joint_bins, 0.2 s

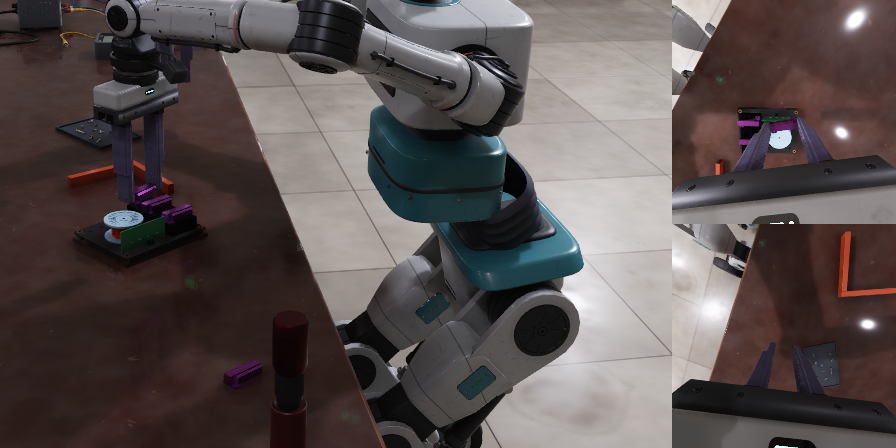R joints 112 62 -97 98 -78 101 -69, 451 -346 127, 1 -1 -100, 96 28 0, 32. L joints 118 24 -116 75 -62 85 0, 540 158 116, 0 0 -100, 69 72 1, 50. Torso joints 201. Base. Camera 589 1675 758, -20 -88 -42, -98 21 4

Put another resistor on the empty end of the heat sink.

127 128 128 129 128 127 128 64 124 107 133 121 131 127 131 75 130 128 128 128
